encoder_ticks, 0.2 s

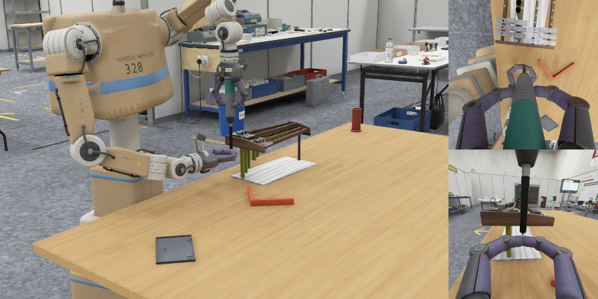R joints 8 8 -47 77 -19 16 96, 351 102 120, 42 91 1, 91 -42 0, 0, tips 0 -6 130, 0 4 130. L joints 126 5 -119 106 -55 28 -1, 346 97 271, -2 -2 -100, 98 -20 -1, 24, tips 0 22 130, 0 -18 131. Torso joints 543. Base. Camera 1088 -1554 640, -40 87 -27, 91 41 -3
2143,2134,1513,2925,1834,2234,3135,0,0,-6,130,0,4,130,3484,2109,696,3256,1421,2366,2039,24,0,22,130,0,-18,131,543,0,0,2048

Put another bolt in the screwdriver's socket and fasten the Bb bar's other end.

2144,2134,1513,2928,1834,2230,3137,0,0,-3,128,0,-2,127,3480,2115,699,3257,1421,2365,2057,9,0,9,123,0,3,117,543,0,0,2048
